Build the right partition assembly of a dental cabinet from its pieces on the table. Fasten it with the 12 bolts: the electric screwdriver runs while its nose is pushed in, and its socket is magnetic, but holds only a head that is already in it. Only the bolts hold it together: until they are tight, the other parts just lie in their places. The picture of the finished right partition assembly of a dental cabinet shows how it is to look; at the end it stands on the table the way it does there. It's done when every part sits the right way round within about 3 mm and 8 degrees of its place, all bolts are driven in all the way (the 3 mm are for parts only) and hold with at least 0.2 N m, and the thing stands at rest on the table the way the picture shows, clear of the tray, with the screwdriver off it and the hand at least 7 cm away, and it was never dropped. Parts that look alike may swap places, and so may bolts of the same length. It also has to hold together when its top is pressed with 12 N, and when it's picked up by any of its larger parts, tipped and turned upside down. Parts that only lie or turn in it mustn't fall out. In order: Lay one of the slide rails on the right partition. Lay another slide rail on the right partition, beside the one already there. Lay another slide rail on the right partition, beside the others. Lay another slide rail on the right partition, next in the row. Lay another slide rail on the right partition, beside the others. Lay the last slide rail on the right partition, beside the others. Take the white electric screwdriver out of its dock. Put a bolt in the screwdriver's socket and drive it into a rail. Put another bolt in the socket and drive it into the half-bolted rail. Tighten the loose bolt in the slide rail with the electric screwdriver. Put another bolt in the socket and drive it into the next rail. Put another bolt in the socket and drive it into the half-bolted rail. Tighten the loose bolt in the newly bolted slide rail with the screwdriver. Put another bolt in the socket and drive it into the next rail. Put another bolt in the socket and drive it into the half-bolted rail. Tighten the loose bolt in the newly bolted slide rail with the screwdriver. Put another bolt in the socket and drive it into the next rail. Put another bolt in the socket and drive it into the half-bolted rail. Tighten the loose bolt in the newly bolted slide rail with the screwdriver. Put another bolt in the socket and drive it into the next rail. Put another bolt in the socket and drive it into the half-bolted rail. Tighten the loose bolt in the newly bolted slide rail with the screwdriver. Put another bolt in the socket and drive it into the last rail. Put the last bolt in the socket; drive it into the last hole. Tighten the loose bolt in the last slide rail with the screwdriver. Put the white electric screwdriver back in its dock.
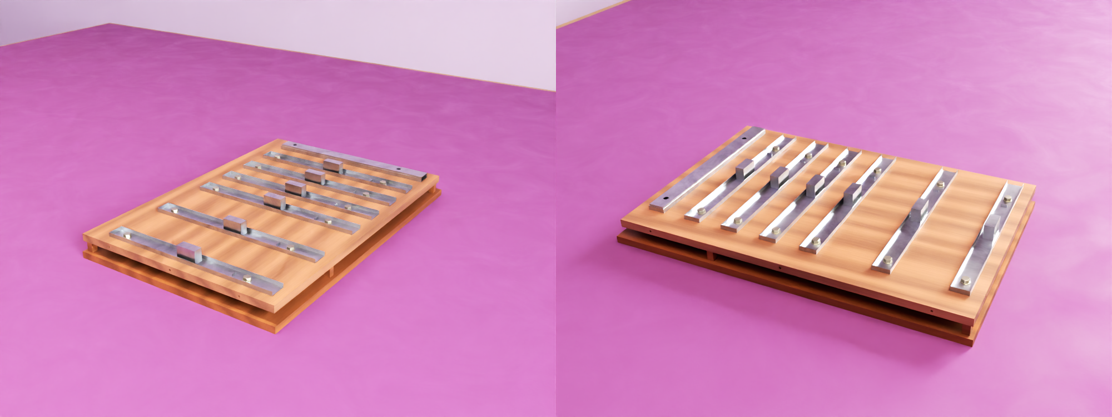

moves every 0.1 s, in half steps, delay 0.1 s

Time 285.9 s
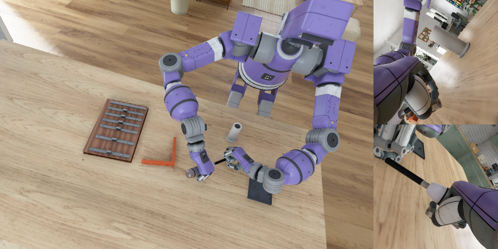C554 R543721345482596477568495427000t535562604i520536570m505536570r491532565e510671442 L572722368445580523533546418000t517460606i519448608m507455563r489457556e660686377

L496496499499504477500
L496496501480492470500e509466484
R502498501499500502500 L495498503456476462500
R504498501 L494498504440466457500t500492496i502510492
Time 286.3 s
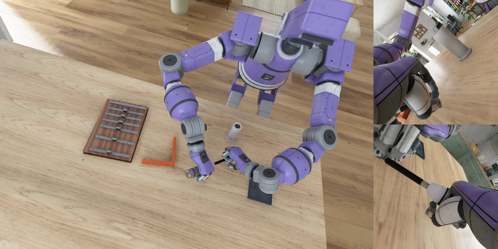C554 R543721345482596477568495427000t535562604i520536570m505536570r491532565e510671442 L572722367463592515543532415000t517460606i519448608m507455563r489457556e661679373

L494496506435464455500t500496498i502507494r500500501
L494498506433464455500t500498499i501505496m500501502r501501503
L493502508433464455500t500497499m500501504e437406494
Re498494499 L494502504445468463500t500496499i501506496r500501503
